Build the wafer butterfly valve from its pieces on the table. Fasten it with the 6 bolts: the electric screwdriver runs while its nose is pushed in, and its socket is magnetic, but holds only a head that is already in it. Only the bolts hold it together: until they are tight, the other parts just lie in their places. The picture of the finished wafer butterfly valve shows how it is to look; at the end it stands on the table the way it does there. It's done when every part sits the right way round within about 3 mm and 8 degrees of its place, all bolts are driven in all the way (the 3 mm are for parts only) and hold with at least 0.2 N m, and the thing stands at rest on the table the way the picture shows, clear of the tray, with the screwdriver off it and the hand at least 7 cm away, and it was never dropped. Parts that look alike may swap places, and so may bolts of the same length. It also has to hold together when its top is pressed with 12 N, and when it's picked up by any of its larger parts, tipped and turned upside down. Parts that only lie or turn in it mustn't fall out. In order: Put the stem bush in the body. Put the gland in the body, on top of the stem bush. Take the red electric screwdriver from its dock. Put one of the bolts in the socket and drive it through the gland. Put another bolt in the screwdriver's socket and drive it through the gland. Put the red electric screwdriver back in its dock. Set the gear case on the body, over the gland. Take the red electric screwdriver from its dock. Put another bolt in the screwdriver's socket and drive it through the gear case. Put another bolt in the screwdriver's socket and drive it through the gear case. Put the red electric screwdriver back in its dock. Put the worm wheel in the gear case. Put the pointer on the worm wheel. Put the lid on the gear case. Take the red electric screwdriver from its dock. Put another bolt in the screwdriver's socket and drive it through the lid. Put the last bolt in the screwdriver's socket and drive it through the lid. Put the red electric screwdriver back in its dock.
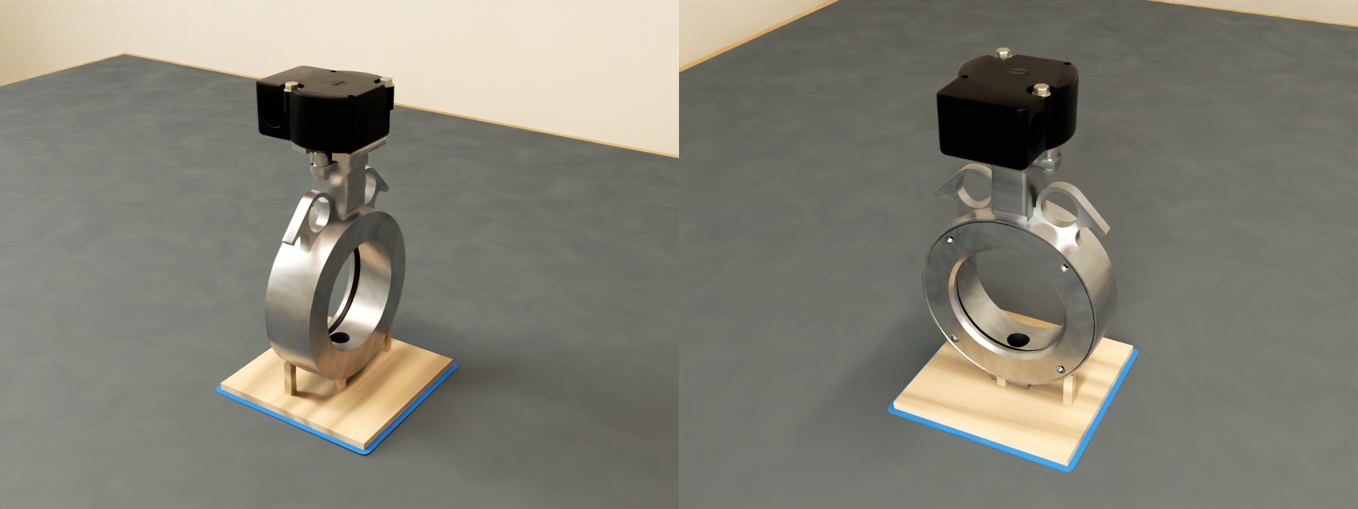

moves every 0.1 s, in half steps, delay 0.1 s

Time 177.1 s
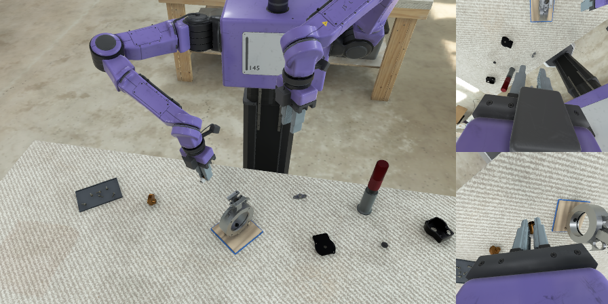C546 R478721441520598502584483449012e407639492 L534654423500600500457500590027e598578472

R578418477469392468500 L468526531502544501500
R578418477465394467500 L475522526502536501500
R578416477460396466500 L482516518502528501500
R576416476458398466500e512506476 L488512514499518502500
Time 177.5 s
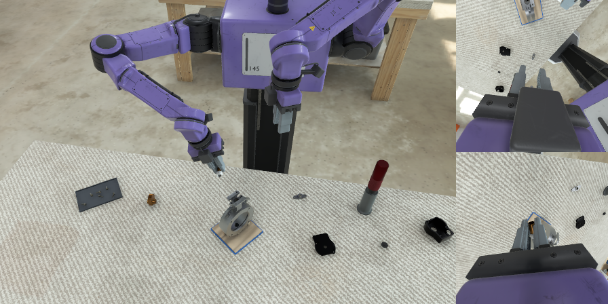C546 R489709438535594504594465504012e408638490 L529658428500600500479500598027e597579470

R576416476453398465500
R575418477451402466500
R574420479449406467500 L499500502500502500500
R571424482448412469500
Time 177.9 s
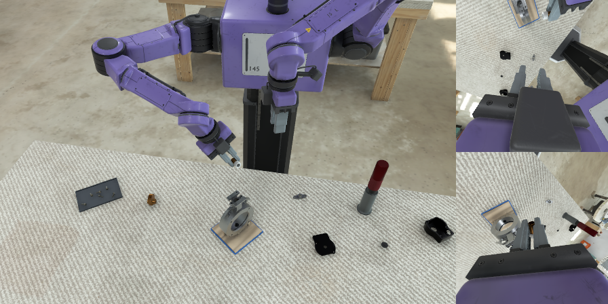C546 R500697434548587506570457557012e411638486 L527660430499600499487500599027e597580469

R567428481449420470500e519518472
R560434483451428471500 Le500500500
R553440485455438472500e517522477
R546446486458446475500 Le500490497
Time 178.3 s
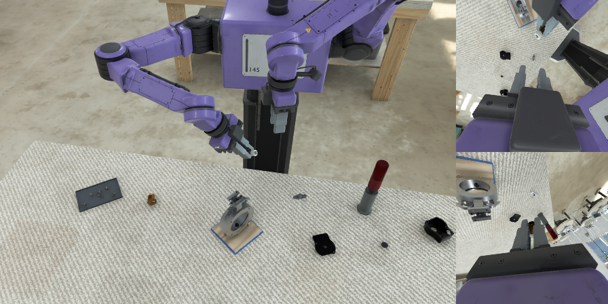C546 R510686432559581508532469589012e414640481 L527660430499600500487500599027e597581469

R540456490463454479500e514520480
R535458490466460481500 Le498490496
R532466493469464484500
R528470492475472486500
